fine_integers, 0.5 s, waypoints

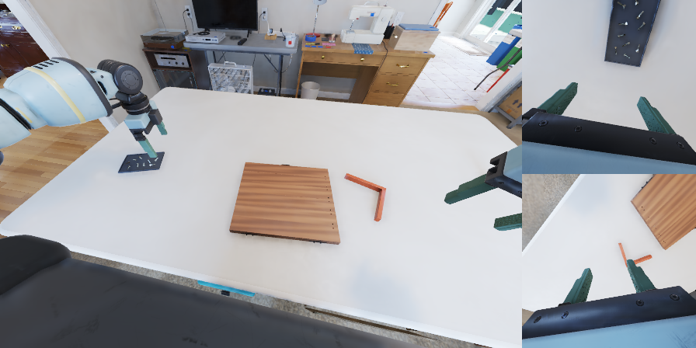R 414 -312 1003, 21 0 -98, 46 89 9, 62. L 591 454 876, 0 0 -100, 97 26 0, 108. Base. Head 11 50. Camera 204 15 1263, 63 13 -77, 20 -98 0
41390,-31190,100303,7050,28539,697,6196,59115,45354,87562,-19077,-24925,-34,10769,0,0,0,2006,8737

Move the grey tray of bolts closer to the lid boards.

41401,-31166,100437,7043,28524,707,6196,57828,58865,84118,-18369,-25531,-56,10769,-5,5,0,1991,8737
